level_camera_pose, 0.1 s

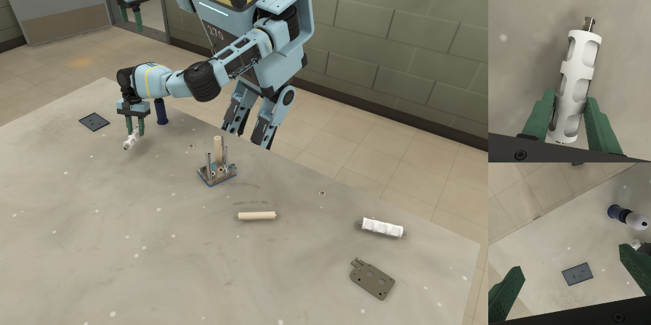R -425 492 1322, 0 100 0, 64 0 -77, 110. L -411 798 1046, -6 97 -23, -98 0 22, 34. Base. Camera 853, 0 67 74, 100 0 0
R394623581500600500564500423110 L397700511494597477402500522034 B500500500

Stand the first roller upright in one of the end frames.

L401690509495597477401499516000
